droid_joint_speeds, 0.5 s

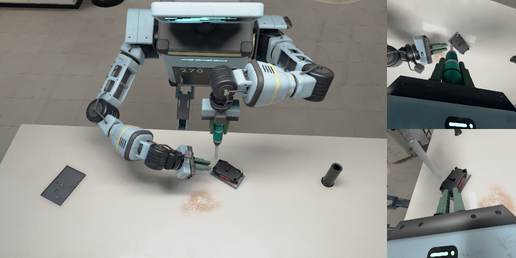R joints 89 27 -67 89 -70 61 -52, 496 26 85, -22 82 -53, 98 17 -13, 10. L joints 135 21 -81 96 105 -102 78, 477 58 274, 0 0 -100, 0 100 0, 32. Torso joints 357. Base. Camera 1127 16 1073, -63 -4 -78, -6 100 0

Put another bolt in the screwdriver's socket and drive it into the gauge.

[0.18, 0.42, -0.10, 0.09, 0.00, 0.27, 0.84, 0.90, 0.00, -0.26, -0.02, -0.52, -0.09, -0.04, -0.27, 1.00, 0.001, 0.000, 0.000, 0.000]
